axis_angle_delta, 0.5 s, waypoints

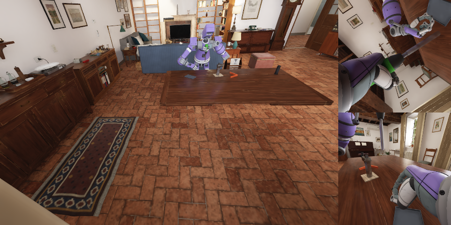R 566 -170 865, -25 57 -78, 71 66 25, 0, tips 18 40 106, 19 53 108, 7 44 64, -11 42 57. L 638 -69 1125, 96 -25 -12, 26 96 9, 0, tips 14 -39 123, 17 -47 124, 7 -40 76, -10 -39 73. Base. Camera 2536 -363 1571, -80 -9 -59, -7 100 -5

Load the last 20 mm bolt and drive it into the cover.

right position: 0.7 5.8 3.8; rotation: 0.73 0.36 -0.59 34.6; gripper: 0.0; thumb: 0.1 0.3 -0.2; index: 0.1 -0.3 -0.2; middle: 0.0 0.0 0.0; ring: 0.0 0.0 0.0
left position: 0.0 0.0 0.1; rotation: 0.45 0.89 0.00 0.4; thumb: 0.8 -2.5 -1.1; index: 0.5 2.4 -1.3; middle: 0.0 -0.1 -0.5; ring: 0.0 -0.2 -0.7
base: 0.0 0.0 0.0
